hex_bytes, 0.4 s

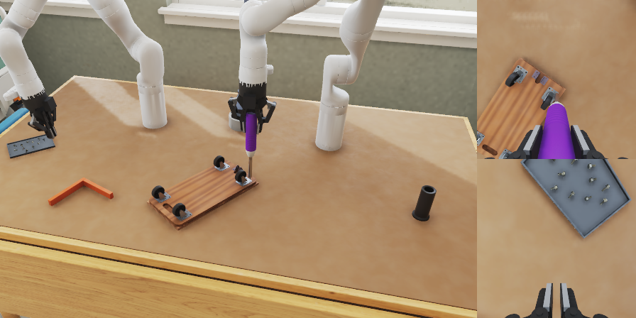R -617 765 1246, 15 99 2, 20 -5 98, 8. L 41 651 1095, 0 100 1, 98 0 -22, 37. Camera 868, 0 57 82, 100 0 0

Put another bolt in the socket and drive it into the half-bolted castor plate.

AC386F8758888DACA1E4F800800800800800800AFB
